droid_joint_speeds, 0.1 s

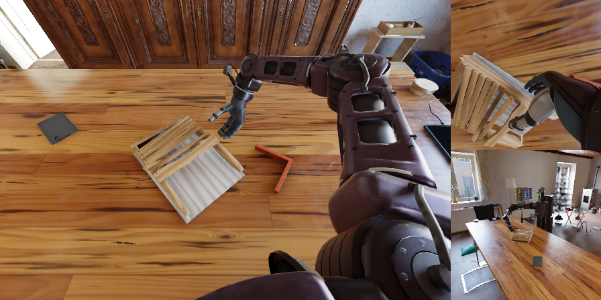R joints 91 47 -112 68 132 -70 89, 527 -184 98, -19 91 -37, 3 -37 -93, 66, tips 13 0 105, 18 78 105, 4 79 106, -11 79 102, -23 80 90. Torso joints 600. Base. Head -24 53. Camera 119 -33 552, 55 -24 -80, -41 -91 0

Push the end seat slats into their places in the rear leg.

[0.18, 0.01, -0.02, 0.09, -0.10, -0.11, 0.20, 0.17, 0.000, 0.000, 0.000, 0.000, 0.000, 0.000, 0.000, 0.000, 0.000, 0.000, 0.000, 0.000, 0.000, 0.000, 0.000, 0.000, 0.000, 0.000, 0.00, 0.00, 0.00]
